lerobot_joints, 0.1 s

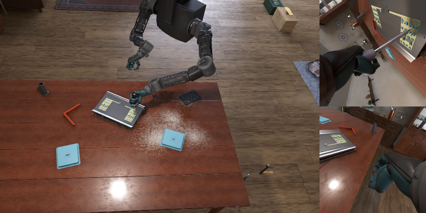R joints 13 15 -51 125 -21 -111 93, 417 -61 95, 20 19 -96, 70 -72 0, 3, tips 17 34 106, 18 61 108, 6 44 74, -10 40 66. L joints 87 45 -118 95 -27 -44 36, 713 228 181, 89 43 -12, -43 90 8, 0, tips 36 -62 103, 20 -34 73, 5 -34 71, -9 -30 65. Torso joints 402. Base. Camera 1347 882 1419, -49 -34 -80, -65 75 8
{"right_j1.pos": 13.2, "right_j2.pos": 14.5, "right_j3.pos": -50.8, "right_j4.pos": 124.6, "right_j5.pos": -20.7, "right_j6.pos": -110.6, "right_j7.pos": 93.0, "right_grip.pos": 4, "right_thumb_x.pos": 17.2, "right_thumb_y.pos": 33.6, "right_thumb_z.pos": 106.3, "right_index_x.pos": 18.2, "right_index_y.pos": 60.6, "right_index_z.pos": 107.9, "right_middle_x.pos": 6.3, "right_middle_y.pos": 43.5, "right_middle_z.pos": 74.3, "right_ring_x.pos": -9.8, "right_ring_y.pos": 40.1, "right_ring_z.pos": 66.2, "left_j1.pos": 87.0, "left_j2.pos": 44.9, "left_j3.pos": -118.5, "left_j4.pos": 95.1, "left_j5.pos": -27.1, "left_j6.pos": -43.7, "left_j7.pos": 35.9, "left_grip.pos": 0, "left_thumb_x.pos": 36.4, "left_thumb_y.pos": -62.0, "left_thumb_z.pos": 103.1, "left_index_x.pos": 19.7, "left_index_y.pos": -34.4, "left_index_z.pos": 72.5, "left_middle_x.pos": 5.4, "left_middle_y.pos": -33.7, "left_middle_z.pos": 71.3, "left_ring_x.pos": -8.8, "left_ring_y.pos": -30.4, "left_ring_z.pos": 65.3, "t1.pos": 401.5, "forward.pos": 0.0, "left.pos": 0.0, "turn_left.pos": 0.0}

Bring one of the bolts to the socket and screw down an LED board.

{"right_j1.pos": 13.2, "right_j2.pos": 14.5, "right_j3.pos": -50.8, "right_j4.pos": 124.6, "right_j5.pos": -20.7, "right_j6.pos": -110.6, "right_j7.pos": 93.0, "right_grip.pos": 3, "right_thumb_x.pos": 17.2, "right_thumb_y.pos": 34.2, "right_thumb_z.pos": 106.4, "right_index_x.pos": 17.5, "right_index_y.pos": 60.2, "right_index_z.pos": 107.7, "right_middle_x.pos": 6.1, "right_middle_y.pos": 42.9, "right_middle_z.pos": 74.0, "right_ring_x.pos": -9.8, "right_ring_y.pos": 40.7, "right_ring_z.pos": 65.9, "left_j1.pos": 86.6, "left_j2.pos": 44.9, "left_j3.pos": -118.3, "left_j4.pos": 94.9, "left_j5.pos": -27.3, "left_j6.pos": -43.5, "left_j7.pos": 36.3, "left_grip.pos": 0, "left_thumb_x.pos": 34.8, "left_thumb_y.pos": -64.3, "left_thumb_z.pos": 101.9, "left_index_x.pos": 21.9, "left_index_y.pos": -44.4, "left_index_z.pos": 56.5, "left_middle_x.pos": 5.6, "left_middle_y.pos": -44.8, "left_middle_z.pos": 55.8, "left_ring_x.pos": -10.7, "left_ring_y.pos": -43.4, "left_ring_z.pos": 54.3, "t1.pos": 401.6, "forward.pos": 0.1, "left.pos": 0.0, "turn_left.pos": 0.0}
